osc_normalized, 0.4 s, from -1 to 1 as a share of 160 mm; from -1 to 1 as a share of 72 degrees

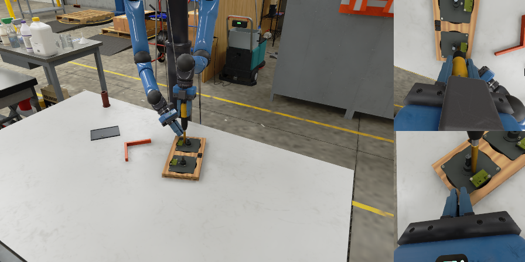R 564 106 47, 39 63 -67, 85 -53 0, 8. L 630 138 204, 15 -3 -99, -14 -99 1, 31. Base. Camera 1657 290 791, -83 -8 -55, -9 100 1

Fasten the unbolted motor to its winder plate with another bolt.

[0.000, 0.004, -0.057, 0.000, 0.000, 0.000, 0.80, 0.000, 0.001, -0.020, 0.000, 0.000, 0.000, 1.00, 0.000, 0.000, 0.000]
